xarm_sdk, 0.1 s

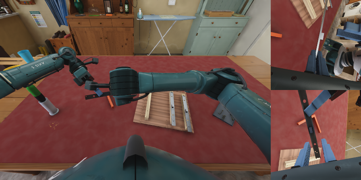R 422 73 217, 65 23 -72, 69 21 69, 29. L 438 163 176, -45 -62 -64, -66 -24 71, 4. Base. Head 0 45. Camera 111 0 523, 71 0 -71, 0 -100 0
right.set_servo_cartesian([422.3, 73.0, 216.5, 136.4, -1.4, 108.0])
right.set_gripper_position(227)
left.set_servo_cartesian([437.9, 162.9, 176.0, 132.0, -17.8, -51.3])
left.set_gripper_position(28)
base.move(0.0, 0.0, 0.0)
head.move(0.0, 44.9)

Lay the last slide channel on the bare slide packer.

right.set_servo_cartesian([410.0, 92.9, 219.3, 134.6, -0.3, 109.5])
left.set_servo_cartesian([438.0, 163.0, 176.6, 132.0, -17.9, -51.2])
left.set_gripper_position(0)
base.move(0.0, -0.1, 0.0)
head.move(0.2, 44.9)
